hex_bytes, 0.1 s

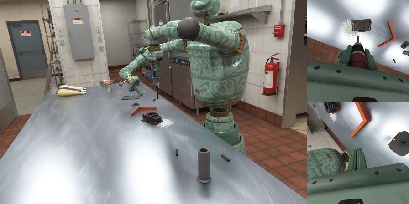R -118 387 1534, 54 64 -55, -51 76 39, 2. L -3 204 1233, -1 100 0, -48 -1 88, 34. Base. Camera 480, -2 28 96, 100 8 0

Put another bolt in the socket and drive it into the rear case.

8A678F8C78C8852620FFF7C48638128027FF606C92800800800
